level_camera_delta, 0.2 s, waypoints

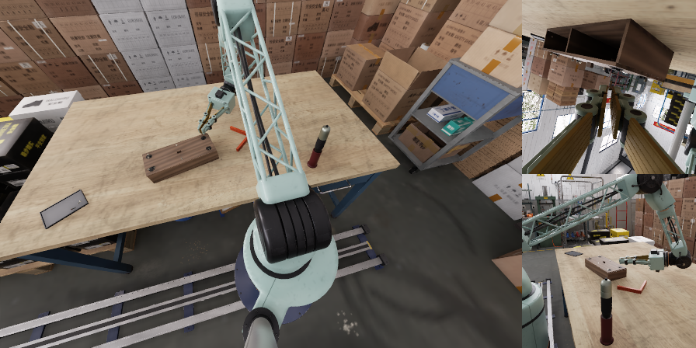R -278 560 655, -36 13 -92, 93 13 -35, 6. Base. Camera 668, 0 82 57, 100 0 0

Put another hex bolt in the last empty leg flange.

R511511507485508497499 B500500500
